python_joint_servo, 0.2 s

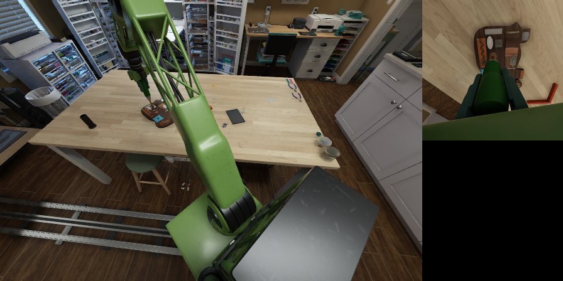R joints 5 39 90 0 50 -24, 919 -74 192, 2 0 -100, 33 -94 1, 37. Torso joints 555. Base. Camera -2 146 710, 48 -41 -78, -65 -76 0
arm.servo_j([0.088, 0.676, 1.567, 0.005, 0.877, -0.426])
arm.gripper.move(0.037)
torso.move(0.555)
base.move(0.000, 0.000, 0.000)

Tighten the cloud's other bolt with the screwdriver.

arm.servo_j([0.087, 0.683, 1.550, 0.006, 0.884, -0.425])
arm.gripper.move(0.029)
